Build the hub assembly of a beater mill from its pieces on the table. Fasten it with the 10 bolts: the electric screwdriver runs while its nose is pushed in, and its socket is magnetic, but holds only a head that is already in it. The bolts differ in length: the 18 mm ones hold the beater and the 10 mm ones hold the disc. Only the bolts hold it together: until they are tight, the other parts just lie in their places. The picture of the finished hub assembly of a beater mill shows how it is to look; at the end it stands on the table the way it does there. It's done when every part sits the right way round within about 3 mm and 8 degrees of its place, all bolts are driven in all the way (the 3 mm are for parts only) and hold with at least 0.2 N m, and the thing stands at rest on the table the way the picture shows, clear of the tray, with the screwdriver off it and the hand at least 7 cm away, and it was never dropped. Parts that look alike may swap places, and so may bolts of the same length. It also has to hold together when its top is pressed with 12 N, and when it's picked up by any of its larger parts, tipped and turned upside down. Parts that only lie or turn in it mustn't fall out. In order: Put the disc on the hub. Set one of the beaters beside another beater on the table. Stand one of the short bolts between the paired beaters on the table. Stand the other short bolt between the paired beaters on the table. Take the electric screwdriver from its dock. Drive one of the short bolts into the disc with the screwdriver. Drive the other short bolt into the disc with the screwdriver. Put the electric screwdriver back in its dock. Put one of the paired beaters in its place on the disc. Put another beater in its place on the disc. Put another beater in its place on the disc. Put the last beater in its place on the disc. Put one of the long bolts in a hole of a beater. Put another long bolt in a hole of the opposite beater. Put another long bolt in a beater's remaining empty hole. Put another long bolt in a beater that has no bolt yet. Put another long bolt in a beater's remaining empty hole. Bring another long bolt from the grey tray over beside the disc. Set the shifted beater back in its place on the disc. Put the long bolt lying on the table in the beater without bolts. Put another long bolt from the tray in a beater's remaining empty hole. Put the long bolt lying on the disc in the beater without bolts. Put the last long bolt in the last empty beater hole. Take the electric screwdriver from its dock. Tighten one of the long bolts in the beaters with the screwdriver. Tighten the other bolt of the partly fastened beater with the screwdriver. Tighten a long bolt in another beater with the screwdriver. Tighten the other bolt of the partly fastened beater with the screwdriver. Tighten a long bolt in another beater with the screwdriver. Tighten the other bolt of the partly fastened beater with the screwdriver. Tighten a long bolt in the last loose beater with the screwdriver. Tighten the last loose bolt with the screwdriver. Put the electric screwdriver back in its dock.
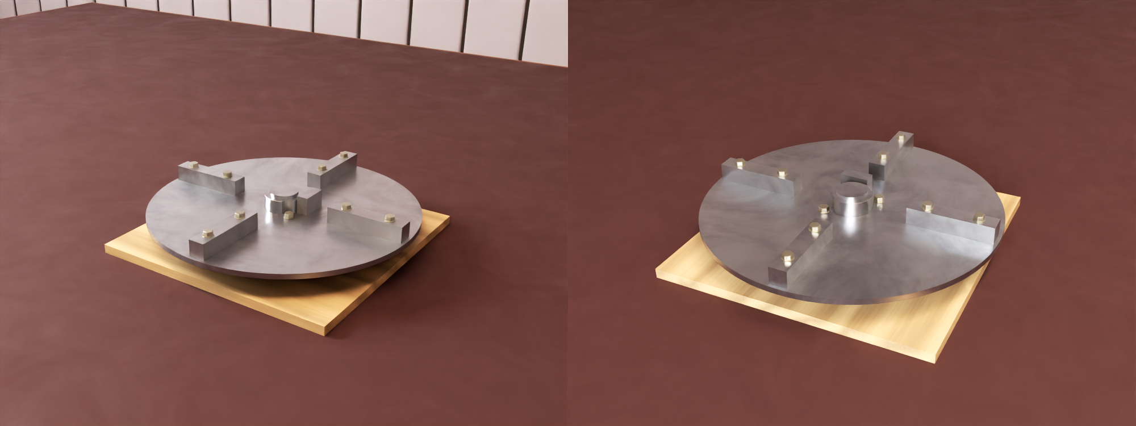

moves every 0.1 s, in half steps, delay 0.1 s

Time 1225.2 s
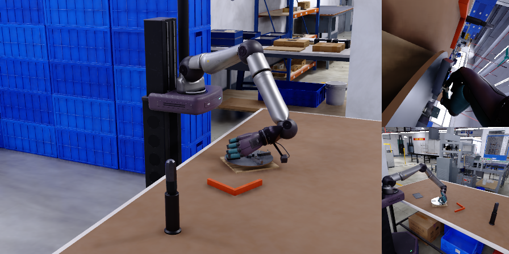C517 R529665687423539551446503416000t517540606i519553608m507543571r490541563l479540557e554579741

R500504500
R500500500
hold
hold
Ri500499500
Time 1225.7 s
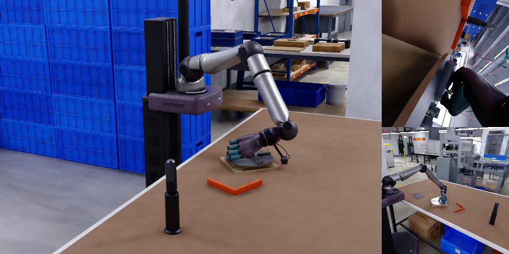C517 R529666687423539551446503416000t517540606i519552607m507544571r490541563l479540556e555580741

hold
hold
hold
Ri500499500
hold
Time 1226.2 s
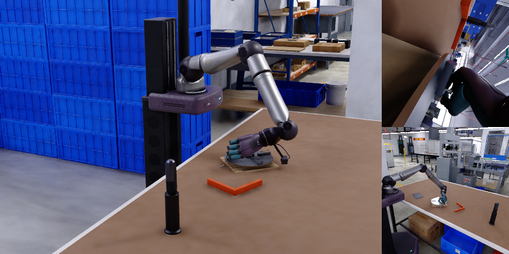C517 R529666687423539551446503416000t517540606i519551607m507543571r490541563l479540556e555580741

Rt500501500
hold
hold
Rt500502499
Ri500499499
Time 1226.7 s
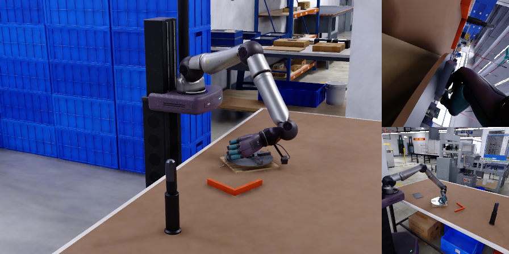C517 R529666687423539551446503416000t517540606i519551608m507543571r490541563l479540556e555580741

hold
hold
hold
hold
hold
hold
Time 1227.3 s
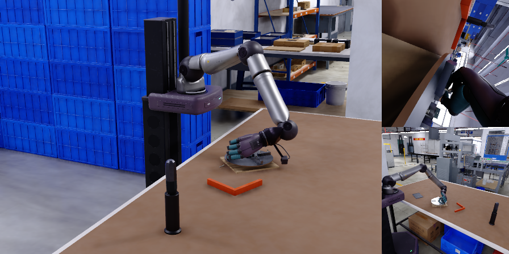C517 R529666687423539551446503416000t517541606i519551607m507543571r490541563l479540556e555580741

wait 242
R500496500
R500492500
R503482501
R504470502
R506458501
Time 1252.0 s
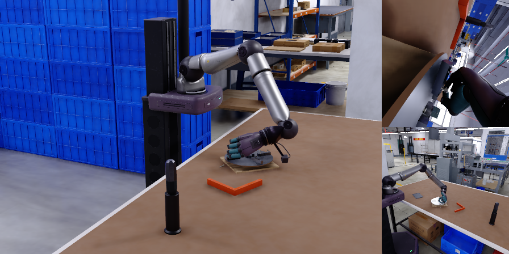C517 R530664687423539551446503416000t517541606i519551607m507543571r490541563l479540556e554579741

R508452502
R508450502e500474514
R507454503
R504462502
R501472502
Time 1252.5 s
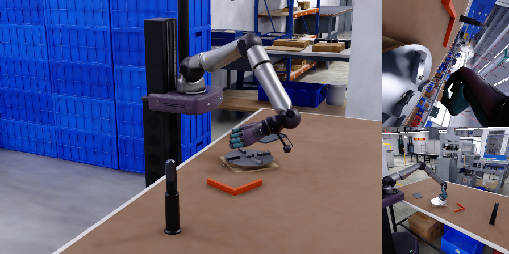C517 R532655687423539551446503416000t517541606i519551607m507543571r490541563l479540556e554573743

R500482500
hold
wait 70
Rt501501500i500500501
Rt501494507i498510511
Rt499476517i495530518m500500501
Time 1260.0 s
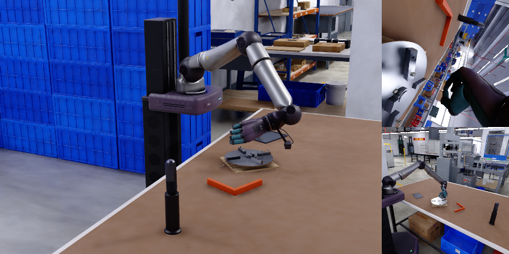C517 R532652687423539551446503416000t517541606i519551608m507543571r490541563l479540556e553571744

Rt497458517i496544515m499500503r500499502l500500502
Rt498458509i498539505r500499503
Rt501473501i501522499m500500502l500500503
Rt500487498i501511498m500500501
Rt499493499
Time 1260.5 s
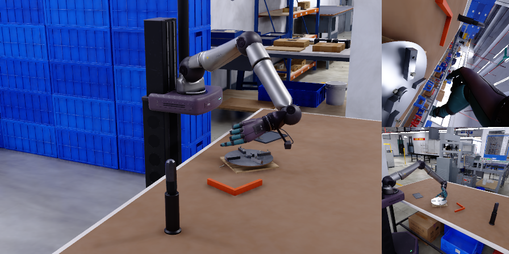C517 R532652687423539551446503416062t516494624i515600625m506543574r490540566l479540559e553571744

Ri500503499
hold
Rt500499500
hold
hold
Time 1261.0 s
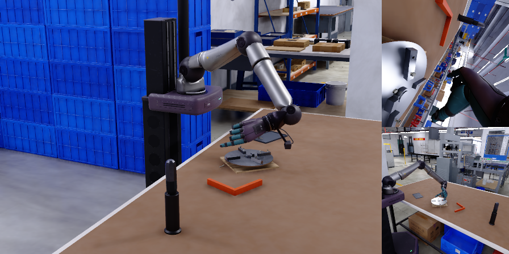C517 R532652687423539551446503416071t515488623i515605624m506543574r490540566l479540560e553571744

hold
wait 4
R499496503
R501488502499498498500
R507478503497492492500t500505501i500496501
R511470502494486487500t500519504i500482504m500500498r500500498l500500498
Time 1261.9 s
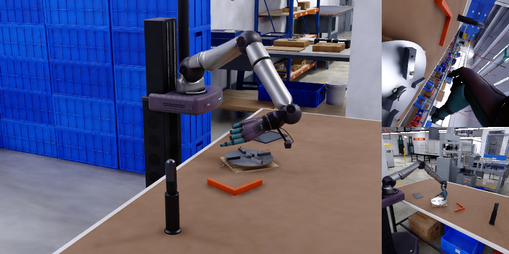C517 R532651687423539550446503416071t515488623i515605624m506543574r490540566l479540560e553570744

R514468503491480482500t501533504i501468504m500500497r500500497
R517472503488476479500t501536502i501467501m500500497r500500497l501500497
R517478503486472476500t501527499i501478498m500500497r500500497
R518484505488472475500t499492497i499512497m500500503r500500502l500500502
R518486505489470473500t499480498i498527498r500500502l500500502e481438544
